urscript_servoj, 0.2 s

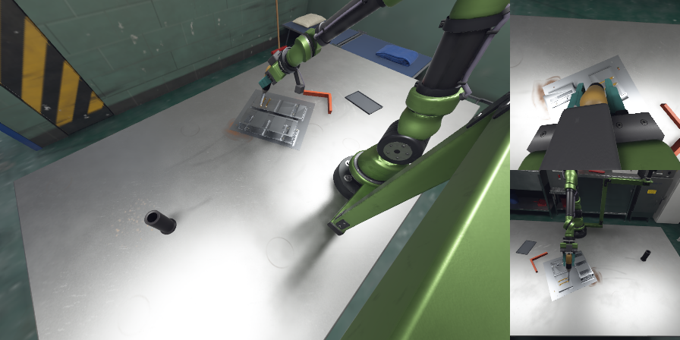R joints -7 11 -6 123 -4 3 -10, 476 4 160, 68 -1 -73, 16 -97 16, 37. Camera 31 455 531, 39 -35 -85, -66 -75 0
servoj([-0.1149, 0.1899, -0.1052, 2.1524, -0.0679, 0.0602, -0.1696])
rq_move(154)

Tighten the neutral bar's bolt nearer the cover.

servoj([-0.1820, 0.2057, -0.1688, 2.0981, -0.1025, 0.1584, -0.1500])
rq_move(180)
